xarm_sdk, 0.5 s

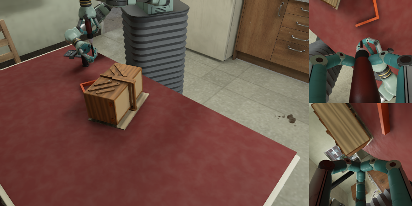R 461 158 129, -37 87 -31, -74 -48 -48, 0, tips 0 -8 132, 7 4 132, -6 4 132. L 454 157 288, 1 2 -100, 96 27 1, 27, tips 0 25 132, 17 -9 131, -17 -9 131. Base. Camera 627 1545 835, -29 -74 -61, -93 38 -1
right.set_servo_cartesian([461.5, 157.9, 129.3, -123.4, 55.3, -5.5])
right.set_gripper_position(0)
right.move_thumb(0.0, -7.9, 131.9)
right.move_index(7.1, 3.8, 132.3)
right.move_middle(-5.9, 4.2, 132.0)
left.set_servo_cartesian([454.2, 157.2, 288.0, 179.2, -1.0, 105.4])
left.set_gripper_position(160)
left.move_thumb(0.0, 25.4, 131.8)
left.move_index(17.1, -9.3, 131.0)
left.move_middle(-16.9, -9.1, 131.0)
base.move(0.0, 0.0, 0.0)

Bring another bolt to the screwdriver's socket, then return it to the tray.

right.set_servo_cartesian([461.5, 158.0, 130.1, -123.3, 55.3, -5.4])
right.move_thumb(0.0, -4.4, 129.3)
right.move_index(2.8, 2.2, 129.8)
right.move_middle(-2.5, 1.4, 129.7)
left.set_servo_cartesian([454.4, 155.4, 287.6, 179.3, -1.0, 111.8])
left.set_gripper_position(71)
left.move_thumb(0.0, 11.4, 122.9)
left.move_index(-2.3, 1.6, 113.2)
left.move_middle(0.7, -0.9, 118.1)
